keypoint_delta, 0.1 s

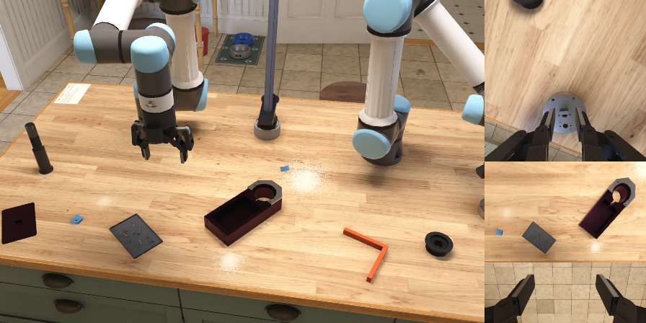R -196 699 871, 0 100 0, 99 0 -16, 85. L 732 924 971, -1 100 0, -28 0 96, 31. Camera 1025, -1 64 77, 100 1 0

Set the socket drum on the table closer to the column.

R500500500500500500500500500 L516509502500500499507500501
